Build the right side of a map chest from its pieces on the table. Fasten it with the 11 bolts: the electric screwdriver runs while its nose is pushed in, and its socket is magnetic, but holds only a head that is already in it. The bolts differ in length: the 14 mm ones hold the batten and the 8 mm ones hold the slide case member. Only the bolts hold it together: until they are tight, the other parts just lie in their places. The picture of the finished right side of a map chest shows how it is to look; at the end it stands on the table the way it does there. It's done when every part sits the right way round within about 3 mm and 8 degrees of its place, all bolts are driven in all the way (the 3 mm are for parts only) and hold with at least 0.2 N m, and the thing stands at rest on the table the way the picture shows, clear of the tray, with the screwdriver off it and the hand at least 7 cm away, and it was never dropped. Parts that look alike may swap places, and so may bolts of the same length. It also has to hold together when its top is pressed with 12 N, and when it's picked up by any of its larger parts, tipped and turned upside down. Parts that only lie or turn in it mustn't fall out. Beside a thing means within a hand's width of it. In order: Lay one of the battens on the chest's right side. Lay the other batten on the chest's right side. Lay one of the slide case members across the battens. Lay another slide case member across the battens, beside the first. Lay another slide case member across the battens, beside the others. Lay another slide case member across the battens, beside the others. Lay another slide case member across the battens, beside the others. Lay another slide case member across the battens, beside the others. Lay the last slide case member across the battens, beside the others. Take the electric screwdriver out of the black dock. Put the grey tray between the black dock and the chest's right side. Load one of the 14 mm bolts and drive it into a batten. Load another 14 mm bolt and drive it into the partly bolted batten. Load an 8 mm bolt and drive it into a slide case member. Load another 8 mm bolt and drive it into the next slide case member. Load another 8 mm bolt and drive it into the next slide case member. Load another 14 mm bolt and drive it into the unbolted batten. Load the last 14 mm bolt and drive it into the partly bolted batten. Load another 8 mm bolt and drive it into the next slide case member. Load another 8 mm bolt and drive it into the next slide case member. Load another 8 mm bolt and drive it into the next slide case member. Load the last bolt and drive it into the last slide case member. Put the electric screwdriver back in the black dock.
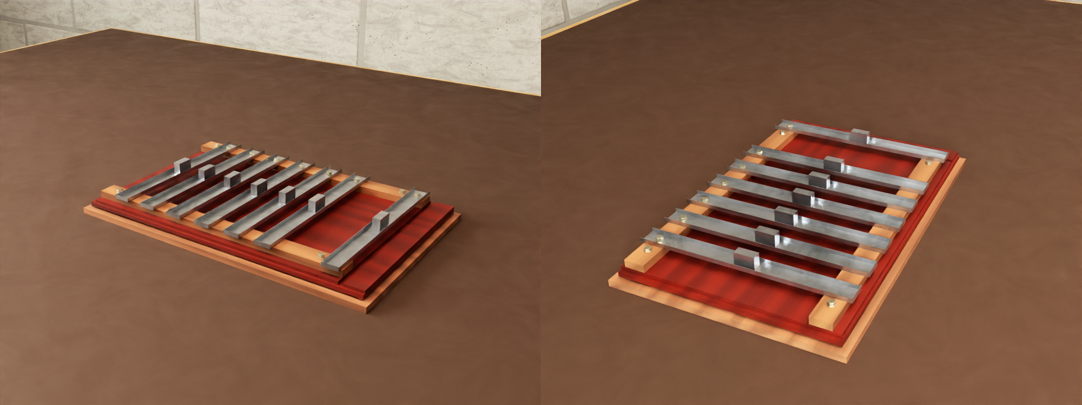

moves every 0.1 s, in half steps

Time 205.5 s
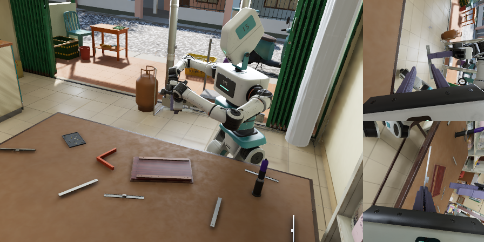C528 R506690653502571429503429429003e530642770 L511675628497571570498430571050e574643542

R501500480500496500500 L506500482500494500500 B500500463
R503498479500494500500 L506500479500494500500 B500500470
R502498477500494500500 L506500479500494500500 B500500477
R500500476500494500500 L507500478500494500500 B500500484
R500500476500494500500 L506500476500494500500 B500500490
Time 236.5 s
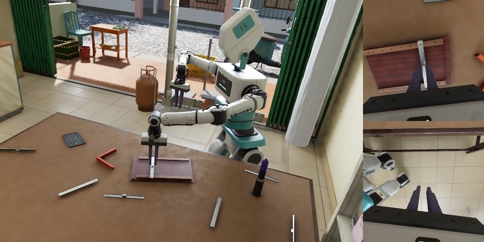C528 R516700688500600501412499548021e525632762 L486722553500600500400500495015e559643549

L526452478500504500500
L551474455500508500511
L571494438502508499500
L577504436502510499505
L577508436500510500500
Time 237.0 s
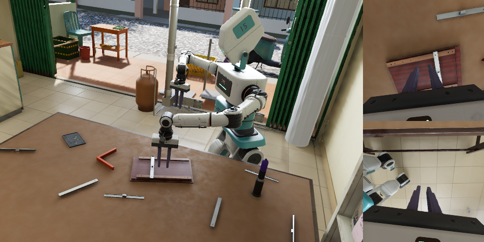C528 R516700688500600501412500548021e525632762 L502718540499600500400499502031e574639536

L578506435499510498506
L578504435500510497500
L576506434502510499505
L576506432500512500500
L574506430499512498505
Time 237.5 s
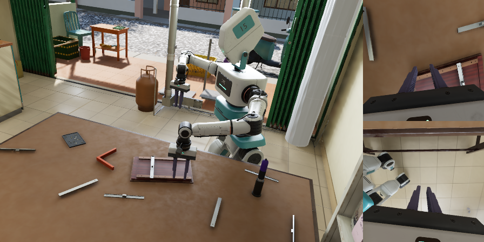C528 R516700688500600501412500548021e525632762 L523719521499600500401499513047e595639525

L574504430500510497500e565494483
L574504433502510499506
L576504434500510500500
L577506433499510498505
L576506434499510498500
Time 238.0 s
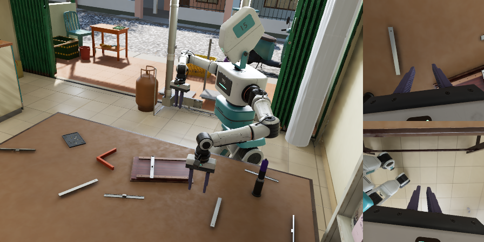C528 R516700688500600501412500548021e525632762 L543720502500600500403500522058e613639521

L576506434500510500505
L573504434500510500500
L570502437499508498503
L559502446499508498500
L547500457500506500500
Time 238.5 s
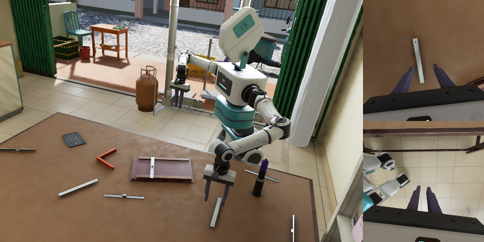C528 R516700688500600501412499548021e525632762 L562721486500600500405500531066e625639521

L529500472500504500500
hold
hold
hold
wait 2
L500500500
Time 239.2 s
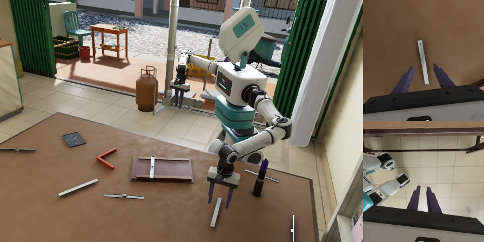C528 R516700688500600501412499548021e525632762 L564721484500600500405500532066e627639521

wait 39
L499502498500500500492
L495508488
L492518478
L488526468500498500492
L488528465
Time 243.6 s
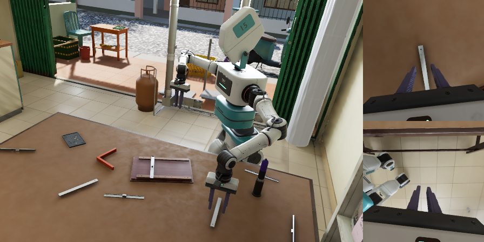C528 R516700688500600501412499548021e525632762 L562725479500600500405500531050e622640521

L489530472499500498492
L493532482497500500500
L495530491498500501492
L499522496
L499512498500500500496
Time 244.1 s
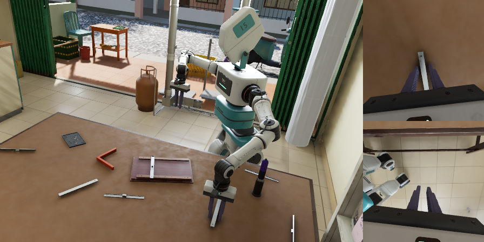C528 R516700688500600501412499548021e525632762 L561733475500600500405500531030e615643521

hold
hold
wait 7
L500500500500500500492
hold
hold
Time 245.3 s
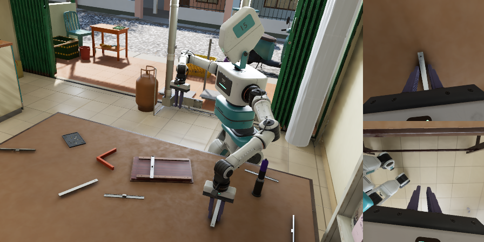C528 R516700688500600501412499548021e525632762 L560733475500600500405501531030e615643521

hold
L501500502500500500492
hold
L500500500500500500493
hold
L500502500500500500493
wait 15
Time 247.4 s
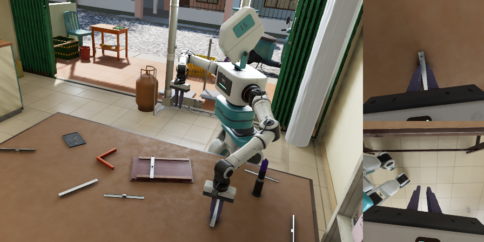C528 R516700688500600501412499548021e525632762 L561733475500600500405501531016e615643521

hold
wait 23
R499500493495504497505 L500490500
R499498480486512491500 L500472500
R499498469480520486504 L500450503
R497496463474526483500 L499436508
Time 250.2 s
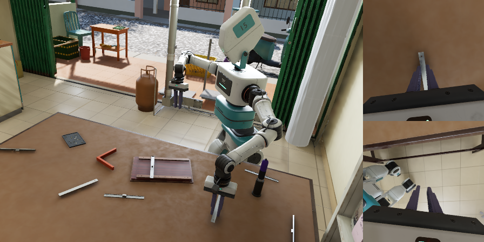C528 R516700683507599489419512557026e526633763 L561725475500600499405500531016e617641521

R495494457472528477504 L497438530
R493492453472528474500 L493452565
R495492451472528474506 L488468590
R495490454472528471500 L486478600
R495490454474526470500 L483484602
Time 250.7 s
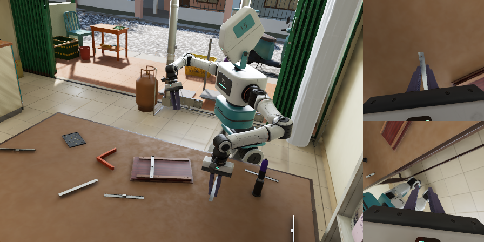C528 R514697670525588460444547568031e528638766 L558715496500600498405501531016e627638521

R495490454475524468500 L481486606
R496490453475524466505 L484486607
R495488454475524466500 L485482605
R496488456477522464503 L485482605
R495488457479520463500 L485482605
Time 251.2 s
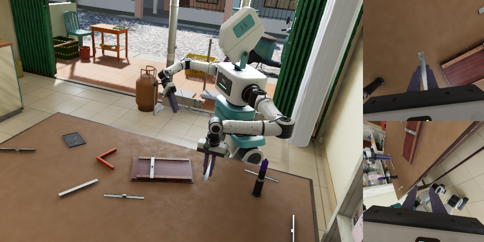C528 R513694657540565435479575563039e527644765 L554710524500600499405501531016e629638521

R495488457480518462500 L487484607
R493486456480516459500 L484486607e465490496
R492486457480516459505 L484486607
R492488457480514459500 L484484607e449486499
R492488457482512458503e486544472 L487484607
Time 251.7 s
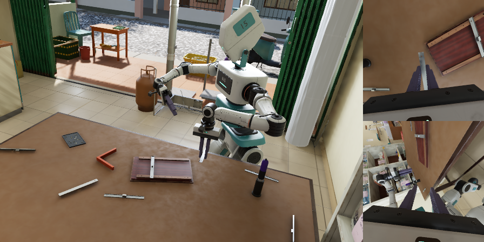C528 R511690645549534420519586548047e524652758 L550705554500600499405501531016e618636521

R493486458482508458500 L484484607e430484505
R494486463483506459500e489546469 L484484604
R492484467484506463500 L484484601e419474517
R495492473488504468503 L490490589
R494488478490502477500 L488484569
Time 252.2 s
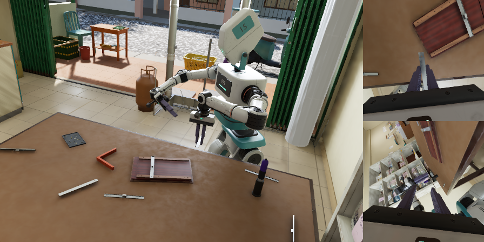C528 R509686636552504414550579534050e522665750 L546701580501600499405501531016e598632524

R498494486494500484500 L494490545
R499500493 L499496520
hold
R500500500
hold
hold
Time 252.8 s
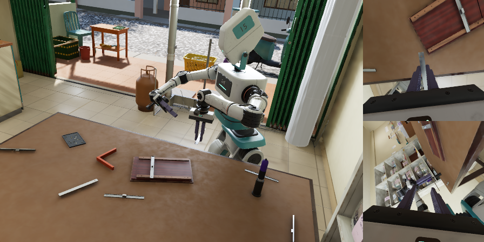C528 R508686635552500415554577533050e522667747 L545700584501600500405501531016e593631526

B500500502
R502500496 L502500496500498500500 B500500508
R504500486500496500500 L509500489500496500500 B500500518
R507500475500494500500 L518500484500494500500 B500500528
R509500471500492500500e487496466 L522500483500492500500 B500500536
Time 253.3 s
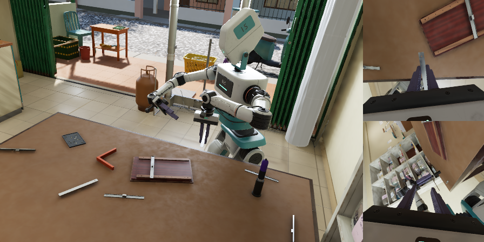C528 R511686625560500420551577538050e516667739 L553700577500600500402501521016e603631524

R510500472500492500500 L522500483500492500500 B500500544
R510500472500492500500 L522500486500492500500 B500500552
R512502474500494500500 L522500486500492500500 B500500559
R512500477500494500500 L521500487500494500500 B500500564
R513500481500494500500 L519500491502494499500 B500500570
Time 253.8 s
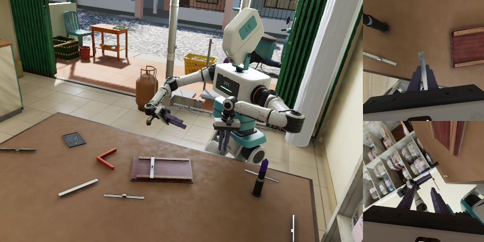C528 R526686597580500440538577551050e501667708 L579700563500600500400500493016e639632524

R512500484500496500500 L516500494 B500500574
R511500488500496500500 L516500497499496498500 B500500577
R508500491 L514500498 B500500579
R506500492501498502500 L509500498500498500500 B500500580
R506500495 L506500498500498500500 B500500580
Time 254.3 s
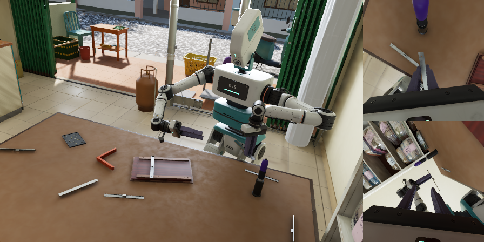C528 R552686571596500470519577561050e494668668 L613701557501600500408501461016e682633539

B500500579
R498500501 L498498501 B500500576
R494500502 L494498500 B500500573
R491500505500504500500 L492500499500502500500 B500500568
R487500506 L489500499500504500500 B500500563
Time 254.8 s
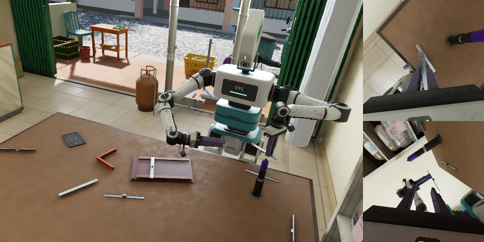C528 R578686557600500497502577564050e496667634 L641700560501600500422501437016e713633563

R482500507500504500500 L485500497500506500500 B500500556
R481500506500506500500 L482500494500506500500 B500500549
R478500506500506500500 L478500493500506500500 B500500541
R476498505500506500500 L476500494500506500500 B500500533
R474500507500508500500 L475500493500506500500 B500500525
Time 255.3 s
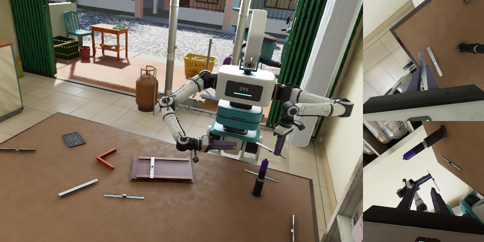C528 R589686554600501508495577564050e498667618 L651701564501600500429501429016e724632577

R471500509500508500500 L474498491500508500500 B500500515
R470500508499508498500 L472498490500508500500 B500500506
R471500506499508498500 L472500490500508500500
R477500507502506499500 L478500493
R485500505 L489500496498504501500
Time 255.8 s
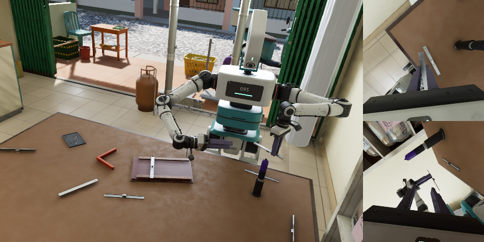C528 R584686555600500503499577564050e493667622 L646700562501600500426501432016e720631574

R494500502500502500500 L496500498
hold
hold
hold
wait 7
L497500500500500503500
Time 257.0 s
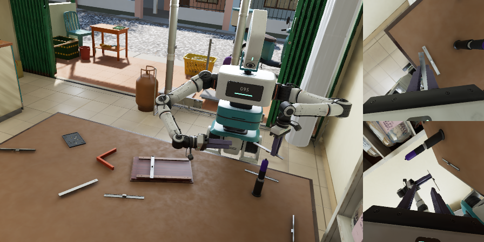C528 R583686555600500502499577564050e493667623 L646700562500600500426500433016e720631574

L479500494500500518500
L455500488500502537500
L437498483499502554500
L428496481500502564500
L425492481499500569500
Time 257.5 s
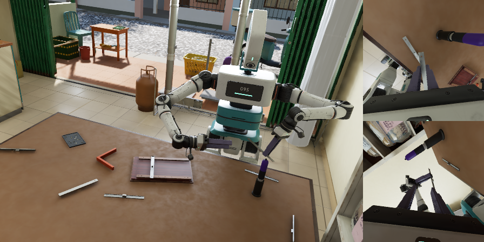C528 R583686555600500502499577564050e493667623 L631700558459591500431469434016e729637582

L425488478498500571500
L428486478497502569500
L429486479498502568500
L433486481500500567500
L438486480498498562500
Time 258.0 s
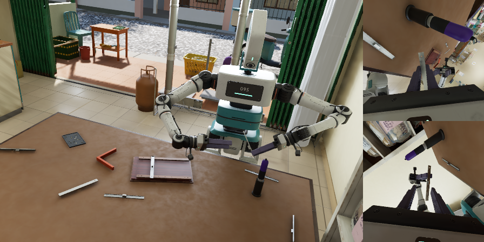C528 R583686555600500502499577564050e493667623 L613697554416554501458436435016e734647590

L443488480497498561500
L447488482497498558500
L455486481498498552500
L463486485498498544500
L475488490498498531500
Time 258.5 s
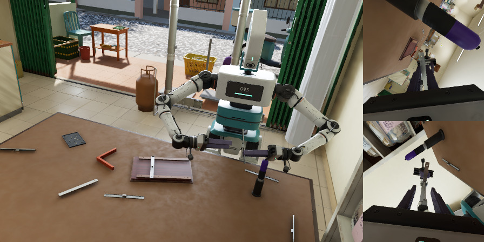C528 R583686555600500502499577564050e492667623 L599693549400504500497423436016e727670591

hold
L497498500500500503500
hold
hold
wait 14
R507500499500500500492
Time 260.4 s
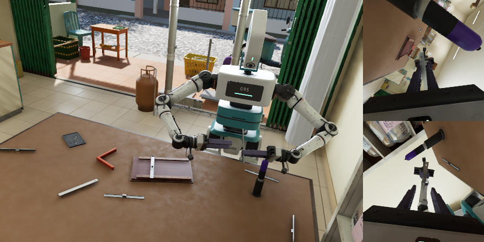C528 R583686555600500502499577564050e493667623 L599693548400501499500423436016e725674591

R521500500
R538500501500502503500
R547502502500504503492
R545502500
R540502500498502501492
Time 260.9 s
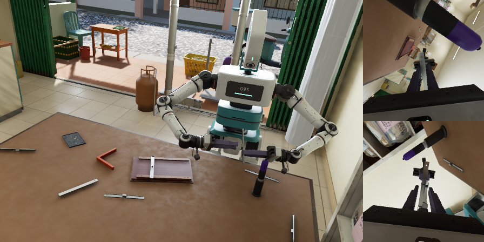C528 R593686555600501500499577564034e494668621 L599693548400501499500423436016e725674591

R533500498
R526500499500500500492
R517500501
R508500501500500500497
hold
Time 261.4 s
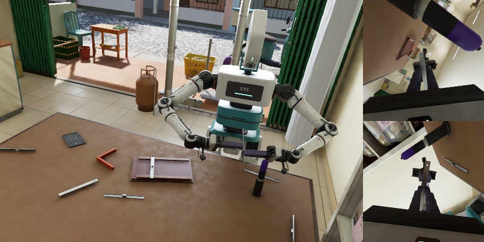C528 R599686555600501500499577563015e496669619 L599693548400501499500423436016e725674591

hold
R500500500500500500494
hold
R498500501500500500497
hold
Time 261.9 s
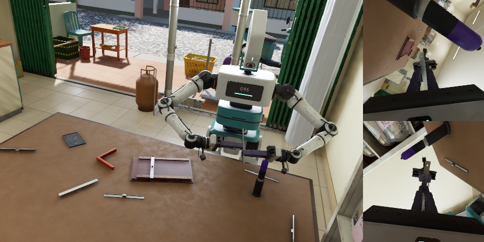C528 R599686555600501500499577563007e496669619 L599693548400501499500423436016e725674591

R500500500500500500497
L502500499
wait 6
L500500500500500500518
hold
hold
hold
hold
